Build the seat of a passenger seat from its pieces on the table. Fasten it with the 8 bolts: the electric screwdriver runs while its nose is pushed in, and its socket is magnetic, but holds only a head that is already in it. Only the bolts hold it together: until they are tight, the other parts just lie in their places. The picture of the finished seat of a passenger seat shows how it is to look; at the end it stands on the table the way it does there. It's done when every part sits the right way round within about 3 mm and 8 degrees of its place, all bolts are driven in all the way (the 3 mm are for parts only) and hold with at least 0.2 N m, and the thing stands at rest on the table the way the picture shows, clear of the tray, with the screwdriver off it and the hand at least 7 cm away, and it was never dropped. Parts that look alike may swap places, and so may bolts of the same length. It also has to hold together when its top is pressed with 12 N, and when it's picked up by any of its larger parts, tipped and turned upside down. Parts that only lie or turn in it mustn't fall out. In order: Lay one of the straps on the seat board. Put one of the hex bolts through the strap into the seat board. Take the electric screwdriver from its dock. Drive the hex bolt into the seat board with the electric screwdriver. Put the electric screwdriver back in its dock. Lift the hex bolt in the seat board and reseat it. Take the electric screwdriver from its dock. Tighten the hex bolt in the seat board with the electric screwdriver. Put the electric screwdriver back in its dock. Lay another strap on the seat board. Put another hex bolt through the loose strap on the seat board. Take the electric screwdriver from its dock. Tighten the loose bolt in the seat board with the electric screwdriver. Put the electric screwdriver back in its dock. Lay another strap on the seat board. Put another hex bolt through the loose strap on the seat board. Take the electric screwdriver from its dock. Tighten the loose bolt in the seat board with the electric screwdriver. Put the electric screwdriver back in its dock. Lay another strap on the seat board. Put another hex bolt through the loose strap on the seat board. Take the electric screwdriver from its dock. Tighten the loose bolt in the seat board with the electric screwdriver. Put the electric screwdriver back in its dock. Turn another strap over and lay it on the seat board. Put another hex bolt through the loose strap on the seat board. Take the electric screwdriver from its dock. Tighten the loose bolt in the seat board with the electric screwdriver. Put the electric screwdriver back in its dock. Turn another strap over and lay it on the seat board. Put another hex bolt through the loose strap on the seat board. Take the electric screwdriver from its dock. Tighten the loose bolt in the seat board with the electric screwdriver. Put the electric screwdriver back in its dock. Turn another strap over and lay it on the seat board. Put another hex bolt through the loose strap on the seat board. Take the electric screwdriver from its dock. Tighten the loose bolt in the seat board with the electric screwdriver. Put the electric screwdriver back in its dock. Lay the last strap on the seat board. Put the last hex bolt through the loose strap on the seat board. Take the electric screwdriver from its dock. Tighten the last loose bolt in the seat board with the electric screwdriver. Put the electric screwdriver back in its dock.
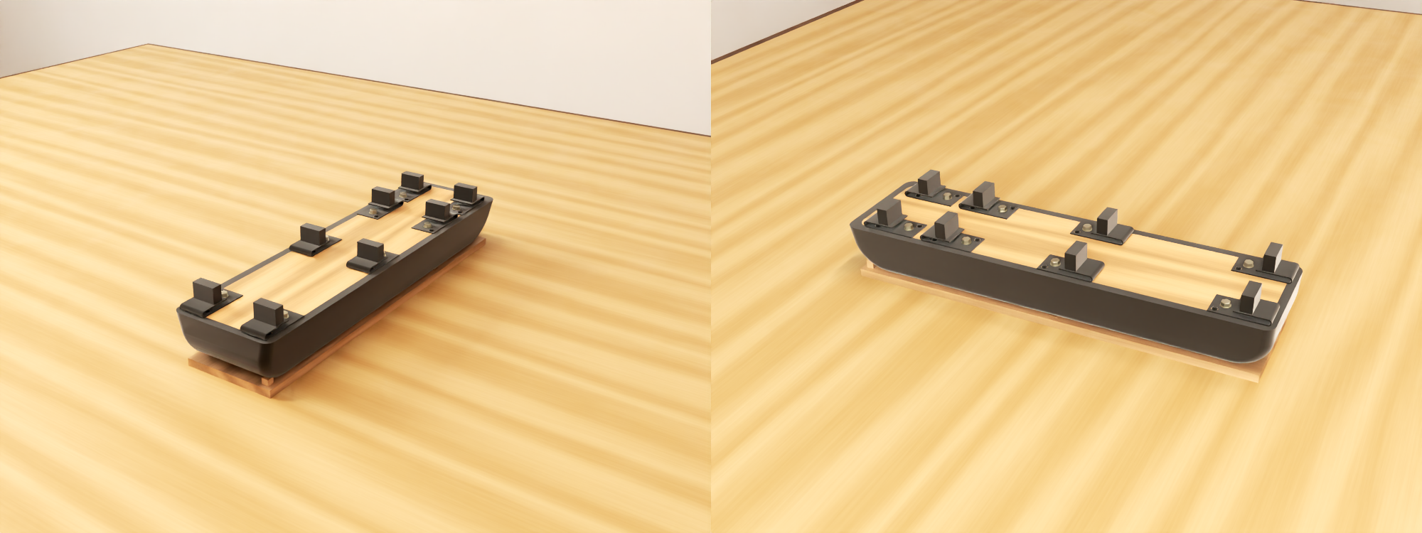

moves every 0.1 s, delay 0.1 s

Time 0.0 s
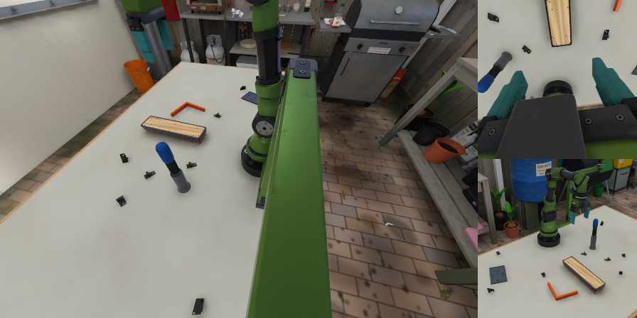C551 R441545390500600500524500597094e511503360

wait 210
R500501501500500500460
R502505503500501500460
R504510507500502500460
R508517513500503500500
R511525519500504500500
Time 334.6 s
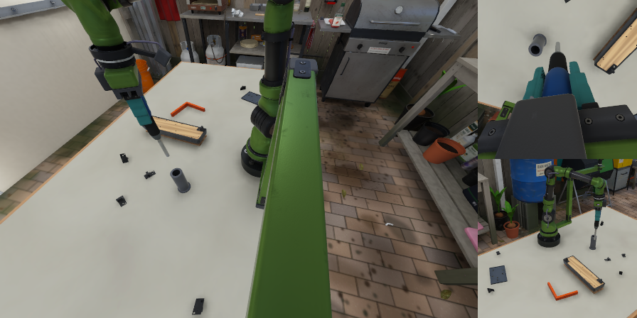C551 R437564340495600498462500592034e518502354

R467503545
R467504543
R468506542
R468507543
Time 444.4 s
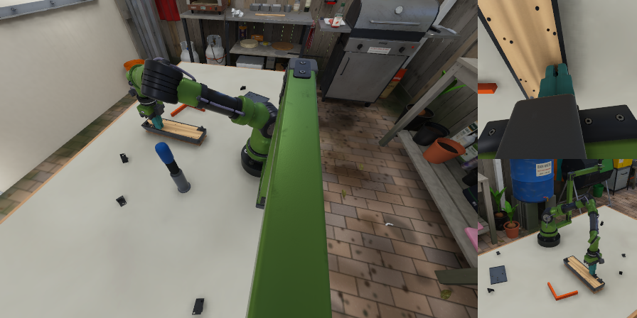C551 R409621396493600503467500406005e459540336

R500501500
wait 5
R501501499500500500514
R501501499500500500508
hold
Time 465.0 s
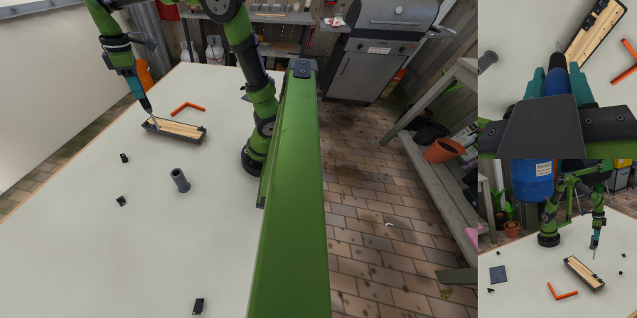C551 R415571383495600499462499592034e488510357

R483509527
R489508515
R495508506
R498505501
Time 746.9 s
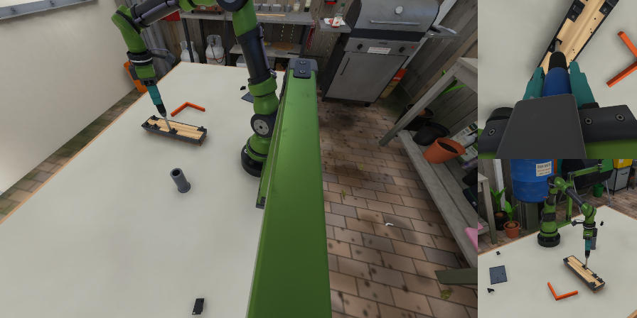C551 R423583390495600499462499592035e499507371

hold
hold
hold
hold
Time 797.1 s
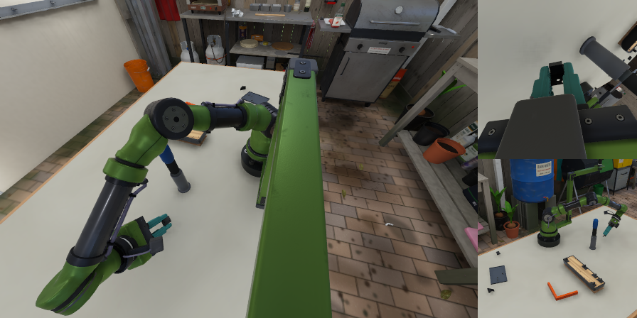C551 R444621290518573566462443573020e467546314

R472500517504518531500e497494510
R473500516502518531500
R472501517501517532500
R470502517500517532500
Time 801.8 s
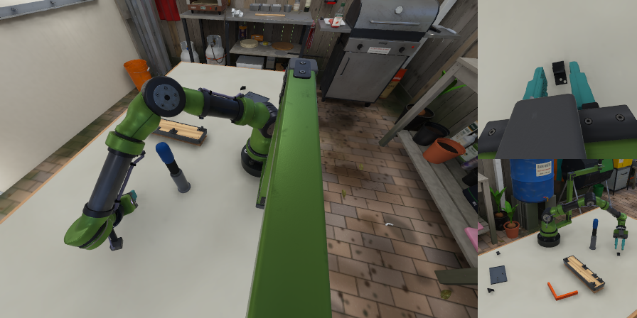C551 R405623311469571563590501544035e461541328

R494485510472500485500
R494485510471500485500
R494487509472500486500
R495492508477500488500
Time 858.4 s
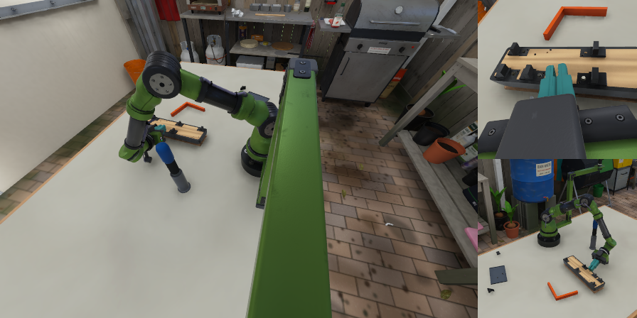C551 R414618393506534594600500493005e459538341

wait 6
R500499500
R500496500e501497504
R500493500498499498500
R501493501494498494500
R503494501489496490500
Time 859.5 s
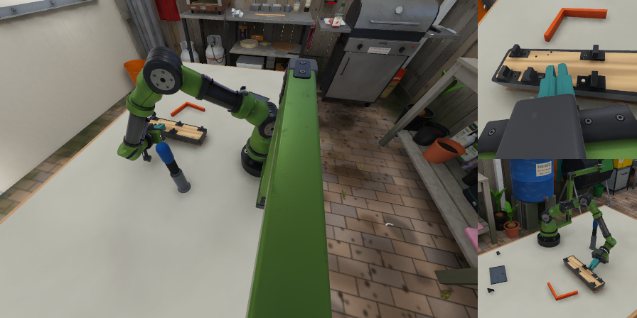C551 R414616393506536593600497494005e460536343

R504496503483493486500
R505498503479491483500
R505498504477488481500
R504499504475485481500
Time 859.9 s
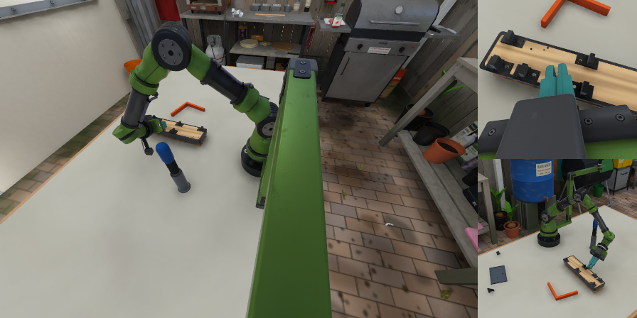C551 R416615394507558581597476509005e466527351

R504499504474483483500
R505499504475482484500
R506499504475481485500
R506499503474479487500
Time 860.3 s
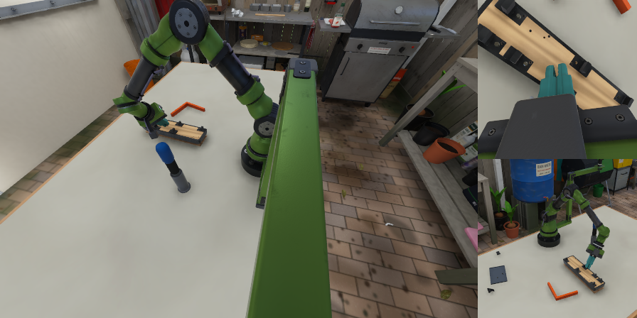C551 R419614396507583556581463545005e475519363

R506498503474478490500
R506499504475477492500
R505500504476477494500
R505501504478479495500
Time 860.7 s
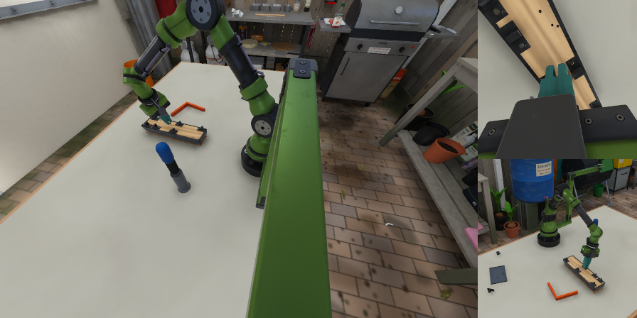C551 R421614397507597523556477580005e482517376

R505502503481482497500e507507528
R504503502486486499500
R502504502492492500500
R500505501496497500500
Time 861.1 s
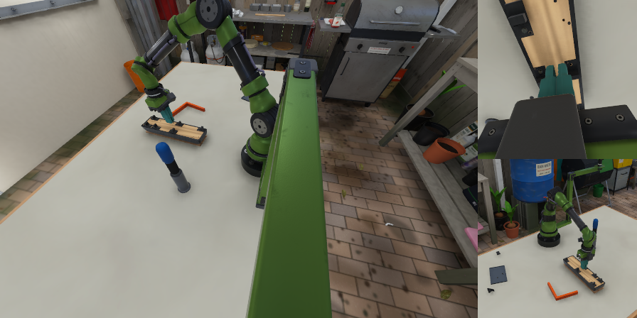C551 R423615399507600500534498594005e486519387

R500503500499499500500
hold
hold
hold
hold
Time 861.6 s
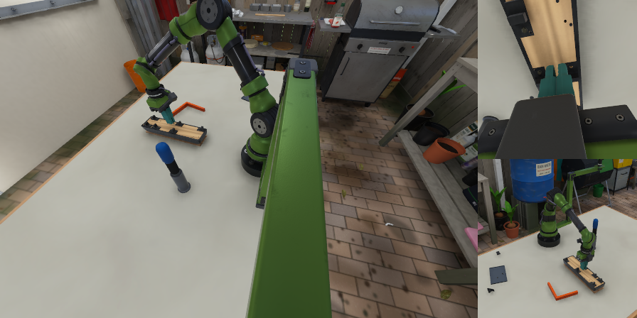C551 R423616399507600498533499595005e486520388

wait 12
R500501501
R500503503
R501505505
R502506508
R503506510
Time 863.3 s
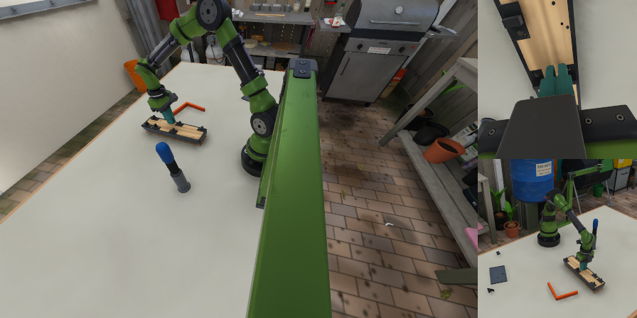C551 R423617400507600498533499595005e485521389

R502505508
R501505503
R500504501
R500503500
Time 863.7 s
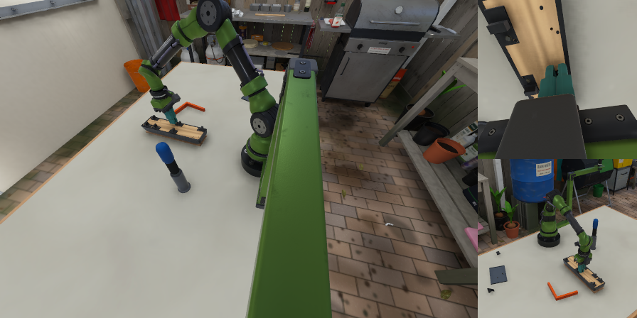C551 R424620403507600498533500595005e485522391

hold
hold
hold
hold
hold
hold
hold
R500502500
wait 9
R500501499
R500500499
R500499500
R500499502
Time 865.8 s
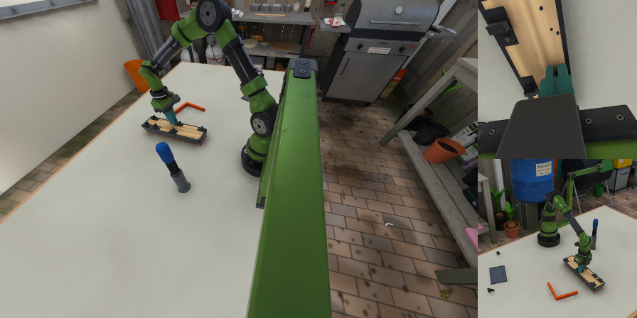C551 R424620403507600498533499595005e485522391

R500500503
R500501502
R501501501
R501501501
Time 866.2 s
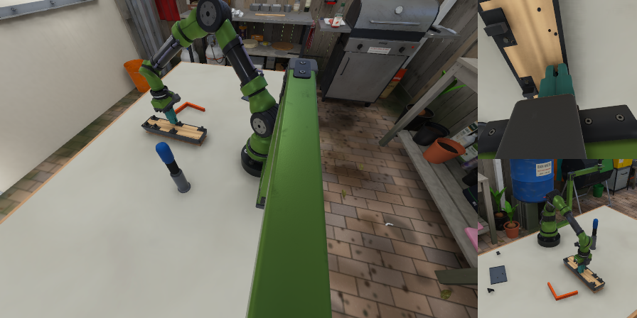C551 R424620404507600498533500595005e485522391

R500501500
R500501500
R500501500
hold
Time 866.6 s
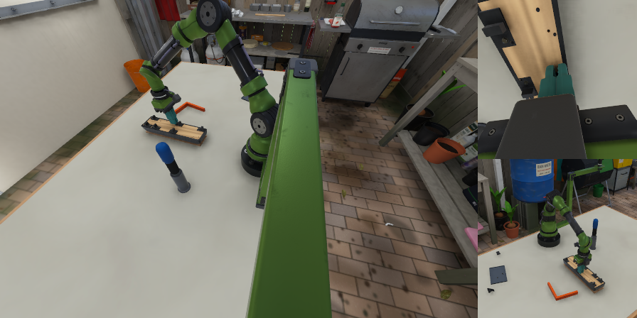C551 R424620404507600498533499595005e485522391

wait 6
R500501499
R500502499
R500502500
hold
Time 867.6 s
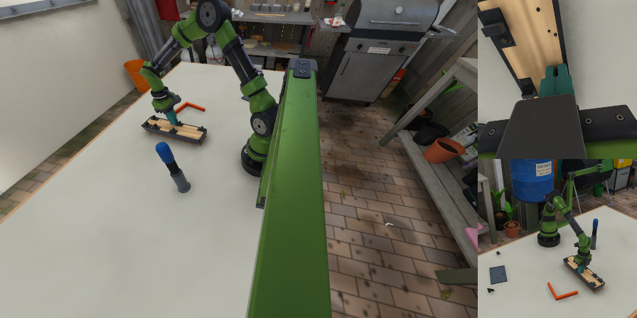C551 R424621404507600498533499595005e485523391

R500501500
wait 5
R500501500500500500514
R500501500500500500508
hold
hold
hold
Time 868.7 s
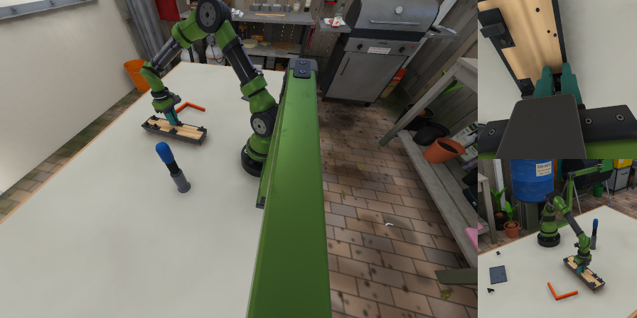C551 R424621404508600498533499595019e485523391

hold
R500499500
R499496500
R499493500
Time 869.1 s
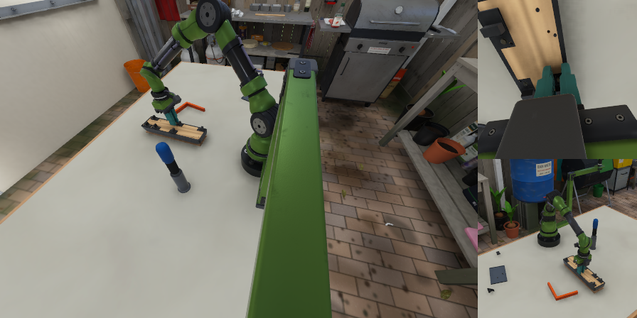C551 R424621404507600498533499595013e485523391

R497489501500500501500
R495485502
R494485502500500502500
R494487502
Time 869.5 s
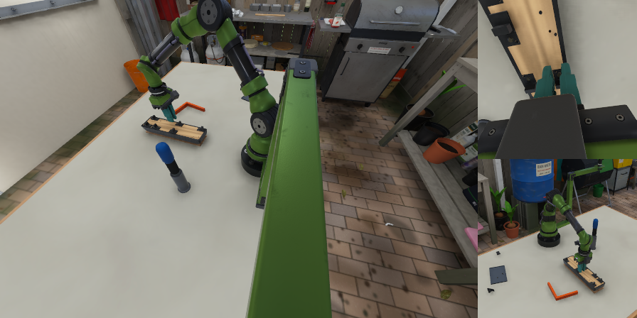C551 R423616404506600498533500595013e486521390

R496492502501500501500
hold
hold
hold
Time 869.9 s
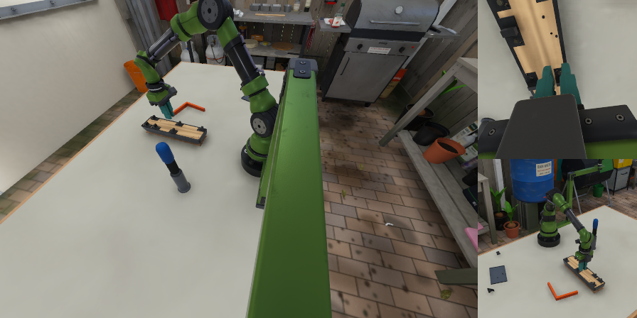C551 R421613405505600499533499595013e486521389

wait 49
R500499500
R501495500
R501487500
R499476499
R498468499
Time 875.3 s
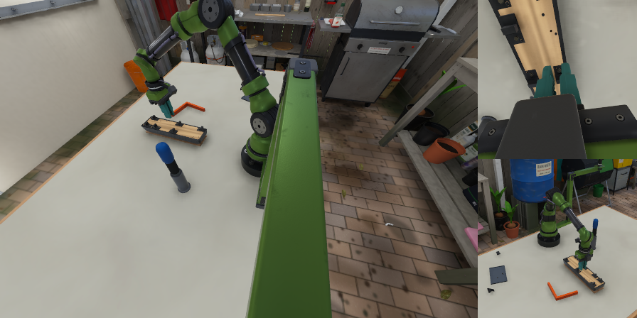C551 R422610405505600499533499595013e487520389

R498466500
R499469501
R500477501
R500487500
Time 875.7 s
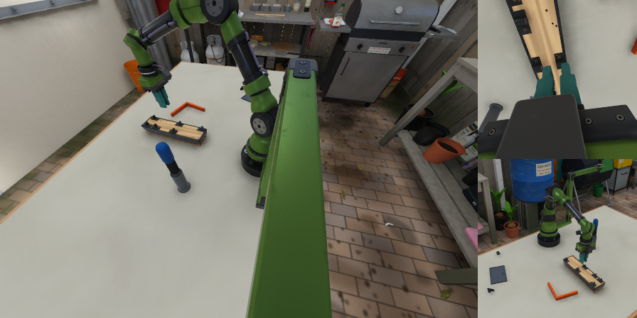C551 R421596405505600499533499594013e490516385

R500495500
hold
hold
hold
hold
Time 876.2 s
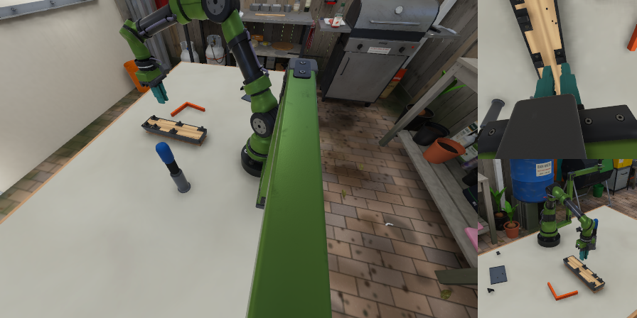C551 R421593405505600499533499594013e491515384

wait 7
R500499500
hold
R501501499
R502502499500501499500e498499496
R502501498500503499500e497497489
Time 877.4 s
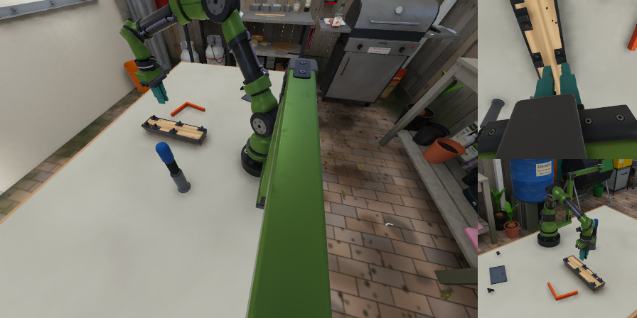C551 R422593405505600499533499594013e491515384

R502500498501504500500e497495484
R502499498501504501500e498494482
R502497499501504502500e499494481
R502495500501504503500e500494483
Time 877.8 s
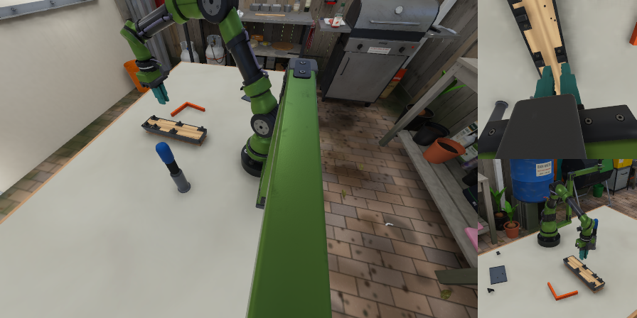C551 R422593404505600500538499592013e489514378

R501493501500504503500e502495485
R501494501500504502500
R500496500500502502500
hold
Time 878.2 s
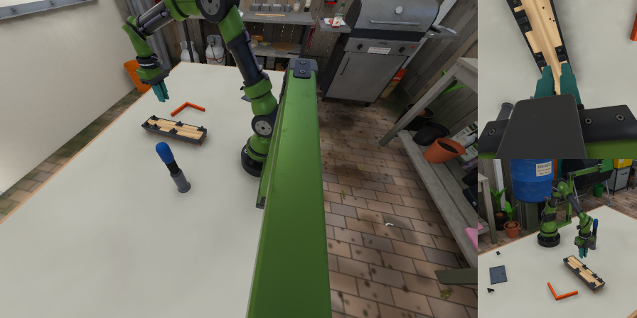C551 R423590404501600500543500590013e490511372

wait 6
R500500500500500500540
R503499497500499500540
R506499492500498500540
R510497484500495500540
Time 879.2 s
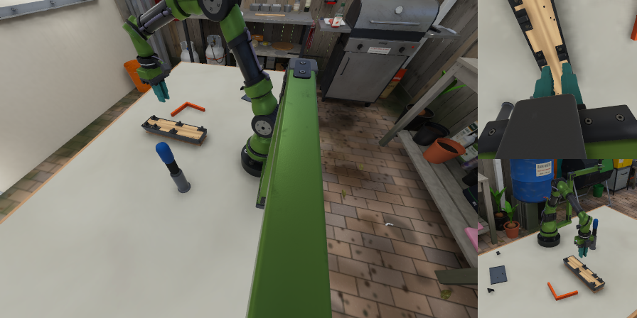C551 R424590403500600500543500591023e491511372

R514496477500492500534
R519496468500489501500
R524496461500487501500
R528494458500486501500
